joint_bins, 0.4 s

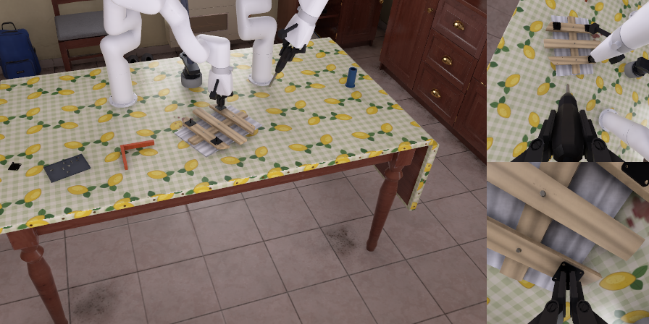R joints 35 13 25 132 -9 37 101, 286 61 829, 0 0 -100, -57 -82 0, 5. L joints 0 -22 -9 125 19 85 -78, 401 299 1079, -8 -38 -92, -92 -33 22, 31. Camera 1942 -414 1961, -72 25 -65, 31 95 3

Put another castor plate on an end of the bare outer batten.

129 130 127 129 127 126 130 0 128 128 128 128 128 128 128 0
